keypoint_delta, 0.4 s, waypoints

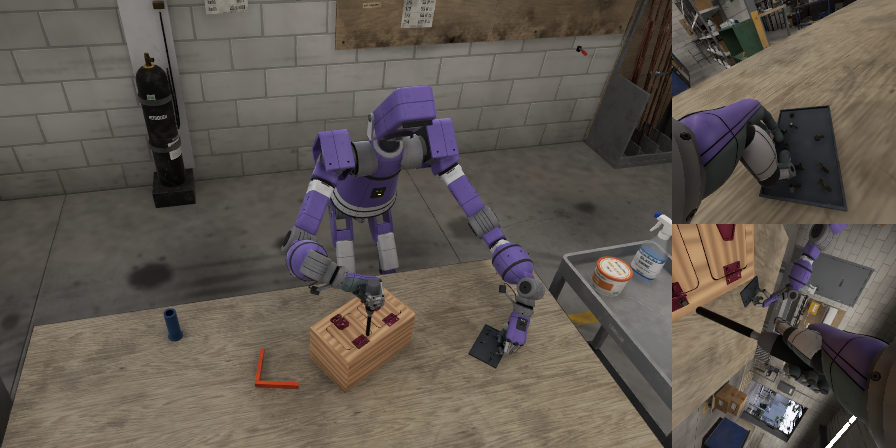R 159 1057 887, 52 34 -78, 81 9 58, 0, tips 65 96 78, 21 30 74, 6 27 62, -11 24 60. L 586 1384 1032, -27 96 3, 15 1 99, 7, tips 18 -31 106, 18 -63 108, 7 -44 74, -10 -40 66. Base. Camera 1386, 2 64 77, 100 -3 0

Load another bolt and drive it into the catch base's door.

R500499500500501501500501501t500499502i500500496m499502499r500502496 L500502501501501504500501495t500500501i501500500m500500500r500500499 B500500500
